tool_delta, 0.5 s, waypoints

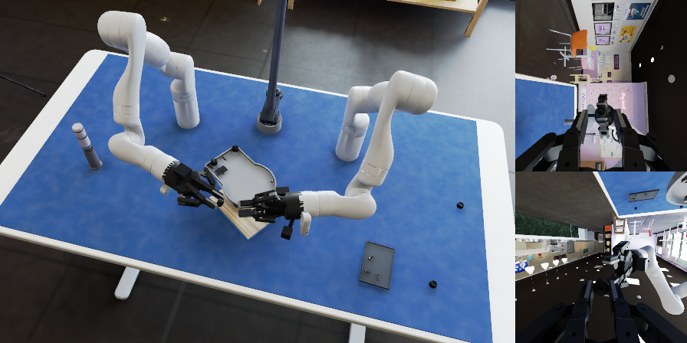R -106 984 620, 84 9 -54, 55 -2 84, 22. L -12 985 589, -100 1 -8, -1 -100 1, 39. Camera 1309, 1 81 59, 100 -2 0

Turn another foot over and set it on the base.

R501513510501490499478 L501500500499500499500
